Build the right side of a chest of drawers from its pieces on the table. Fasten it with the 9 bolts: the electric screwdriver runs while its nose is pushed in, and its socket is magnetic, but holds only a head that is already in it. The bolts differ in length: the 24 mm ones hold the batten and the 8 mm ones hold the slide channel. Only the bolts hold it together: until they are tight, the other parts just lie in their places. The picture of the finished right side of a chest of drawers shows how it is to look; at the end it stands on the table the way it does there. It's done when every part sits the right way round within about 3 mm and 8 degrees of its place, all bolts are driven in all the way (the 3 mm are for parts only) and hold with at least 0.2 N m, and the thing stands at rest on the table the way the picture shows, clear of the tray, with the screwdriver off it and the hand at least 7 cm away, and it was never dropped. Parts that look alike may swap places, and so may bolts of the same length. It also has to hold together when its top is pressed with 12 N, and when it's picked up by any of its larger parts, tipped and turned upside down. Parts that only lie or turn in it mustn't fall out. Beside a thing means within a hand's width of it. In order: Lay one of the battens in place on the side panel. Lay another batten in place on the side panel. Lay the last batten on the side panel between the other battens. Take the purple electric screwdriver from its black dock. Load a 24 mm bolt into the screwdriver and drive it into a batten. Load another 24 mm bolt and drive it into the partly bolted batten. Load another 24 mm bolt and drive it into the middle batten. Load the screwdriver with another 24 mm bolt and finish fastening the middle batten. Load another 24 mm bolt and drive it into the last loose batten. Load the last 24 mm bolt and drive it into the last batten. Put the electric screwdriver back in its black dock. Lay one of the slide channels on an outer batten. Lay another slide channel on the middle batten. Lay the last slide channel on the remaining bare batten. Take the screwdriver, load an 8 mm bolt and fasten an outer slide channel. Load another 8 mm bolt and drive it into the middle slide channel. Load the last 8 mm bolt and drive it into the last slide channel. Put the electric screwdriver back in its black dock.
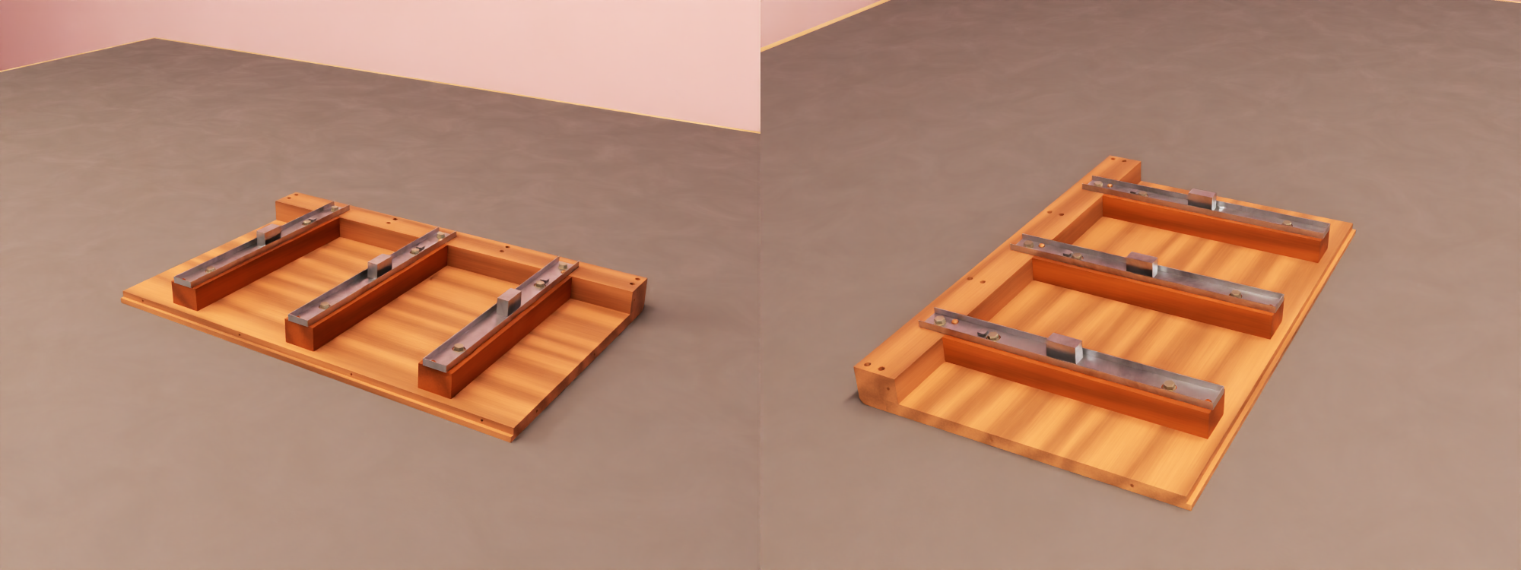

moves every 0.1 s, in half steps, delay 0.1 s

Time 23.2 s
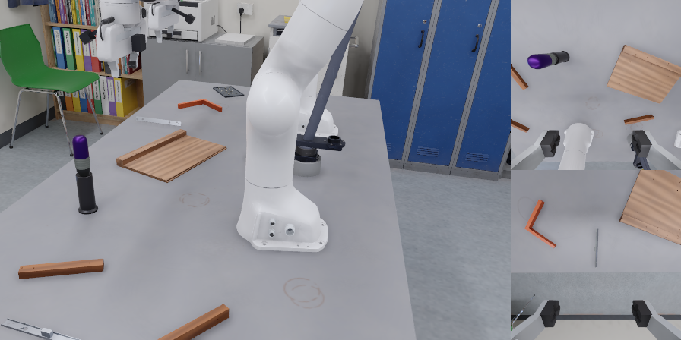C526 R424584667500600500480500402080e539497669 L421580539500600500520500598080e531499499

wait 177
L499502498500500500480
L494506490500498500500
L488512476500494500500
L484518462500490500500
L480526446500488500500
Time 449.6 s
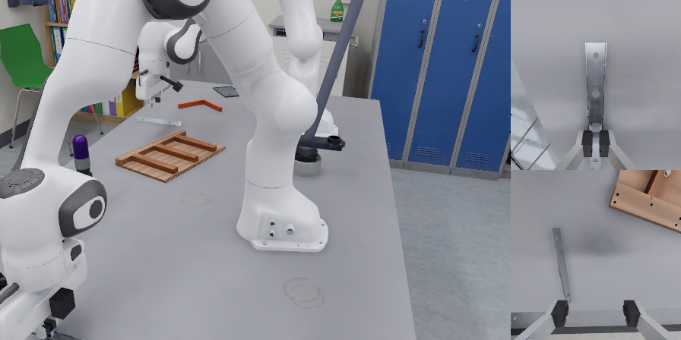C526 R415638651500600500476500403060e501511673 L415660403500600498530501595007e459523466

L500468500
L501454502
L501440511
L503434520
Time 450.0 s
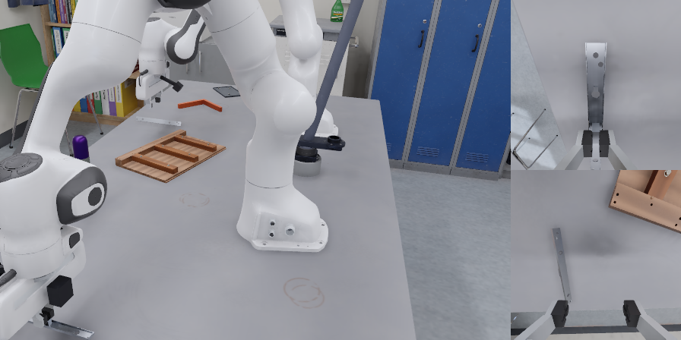C526 R415638651500600500476500403060e501511673 L415652403500600498530502595007e462519468

L499424531500502500500
L501420542
L502418552501502498500
L505422562501504498500
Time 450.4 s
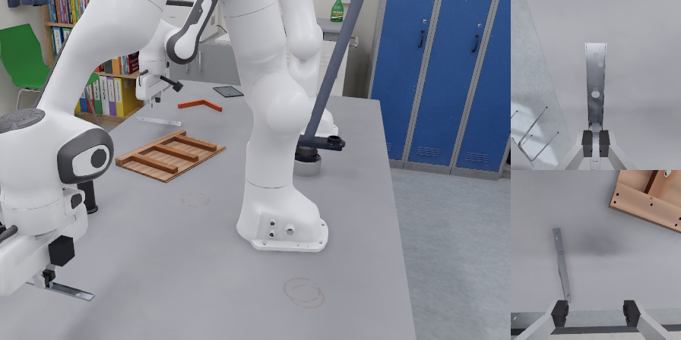C526 R415638651500600500476500403060e501511673 L415636411499600498531502595007e472509475

L504422572
L505424578501504498500
L506430583
L507438583502504499500
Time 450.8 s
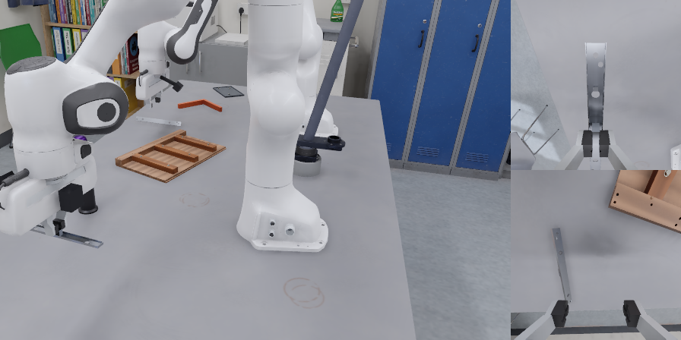C526 R415638651500600500476500403060e501511673 L416620426500600497533502594007e491500482

L508446588
L507452593502504499500
L506458595502504499500
L507466598502506501500
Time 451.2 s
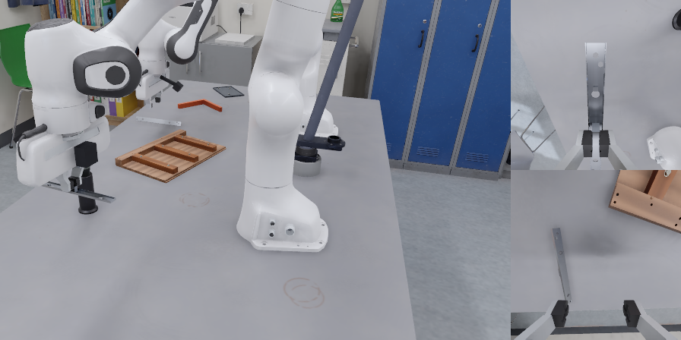C526 R415638651500600500476500403060e501511673 L418608447500600498535501594007e514497485

L510474603500506500500
L511482607501504498500
L507488606502504499500
L505492605502506499500
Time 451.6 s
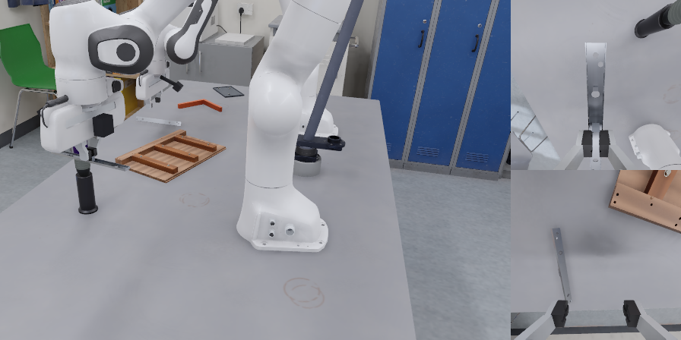C526 R415638651500600500476500403060e501511673 L420604466500600498538502593007e523498487

L505492605502506499500
L505492605
L504498603502504501500
L504504603502506501500
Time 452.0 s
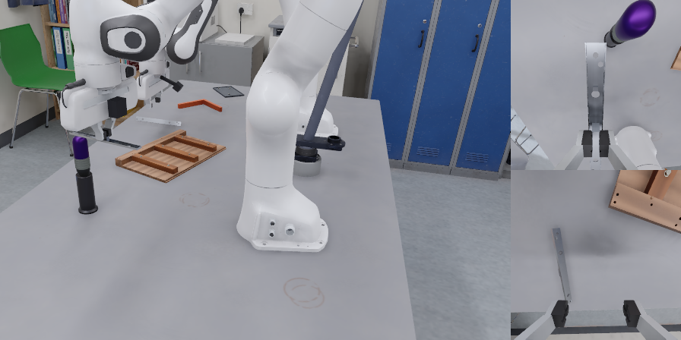C526 R415638651500600500476500403060e501511673 L422602488500600499540501591007e528498488

L506506604502506499500
L508506604501506498500
L510510603502506501500
L511514601
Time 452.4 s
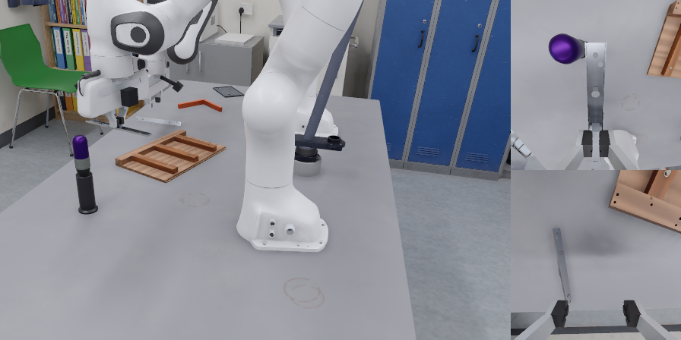C526 R415638651500600500476500403060e501511673 L424604512500600499544501590007e527498490

L509518598502504501500
L507524598502506499500
L507536600
L509544600502504501500
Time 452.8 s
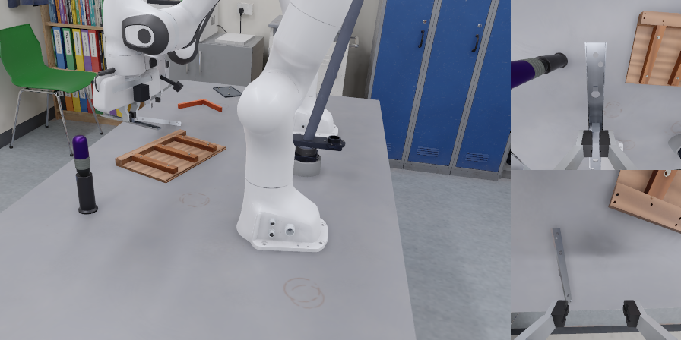C526 R415638651500600500476500403060e501511673 L425608530501600499547501588007e522497492

L512552597502504501500
L509554594502504501500
L506560589502504501500
L503562584502504501500
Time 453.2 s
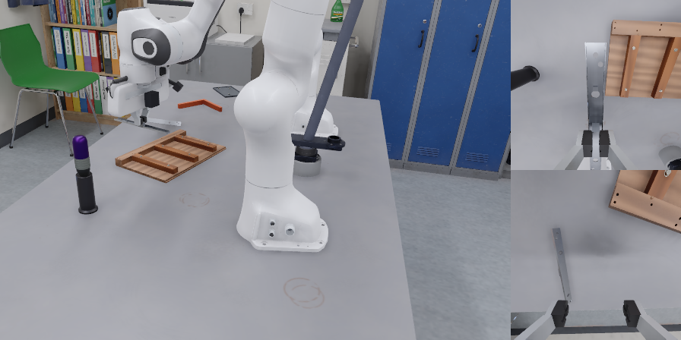C526 R415638651500600500476500403060e501511673 L428620552501600499549501587007e505497502

L504568580502504501500
L503568576502504501500
L505568564502504501500
L502566551
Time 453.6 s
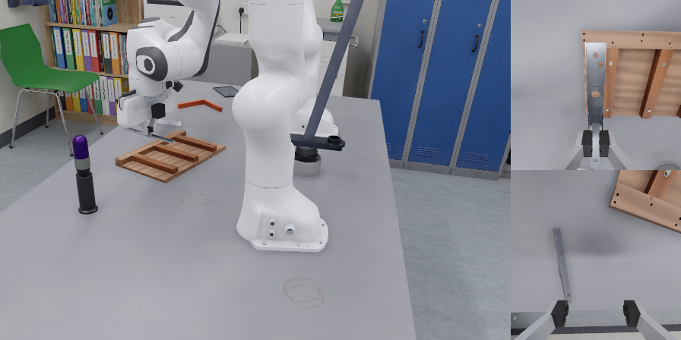C526 R415638651500600500476500403060e501511673 L429634567501600498551501586007e489502511

L498566535
L498560522
L499548510
L501536504502502501500
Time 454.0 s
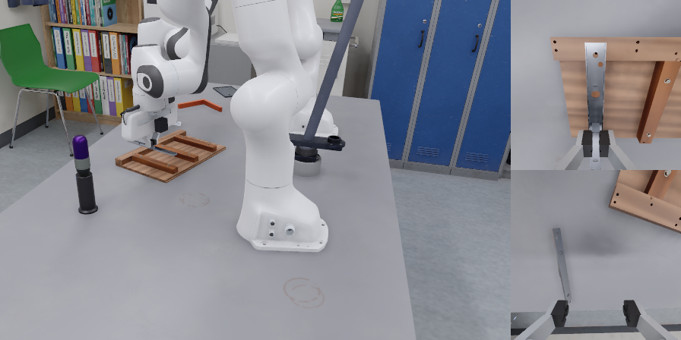C526 R415638651500600500476500403060e501511673 L428645572501600499551501586007e480507517

L499524502
L499516504
hold
hold
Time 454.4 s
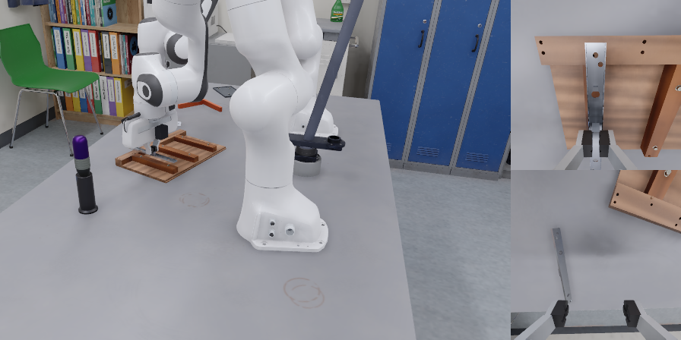C526 R415638651500600500476500403060e501511673 L428649573501600499552500585007e476510520

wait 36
L501502498
L501504498
L503510497502498501500
L501514496
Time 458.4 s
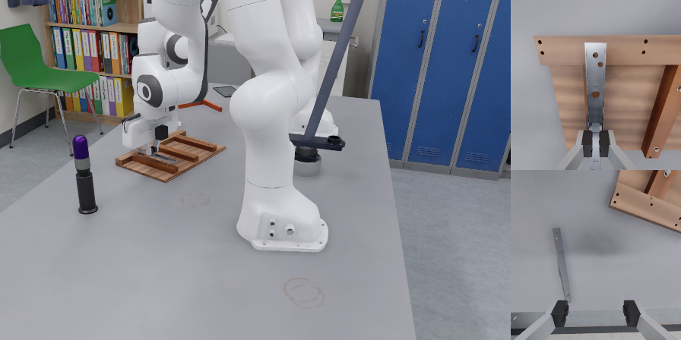C526 R415638651500600500476500403060e501511673 L428650573500600500552500585007e476510520

L501514496
L499510498
L500508500
L500508500
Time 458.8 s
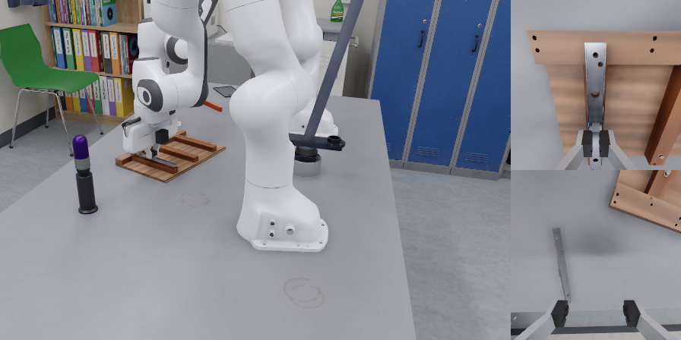C526 R415638651500600500476500403060e501511673 L428652572500600500551500586007e474511521

L500506500
L500504500
hold
hold
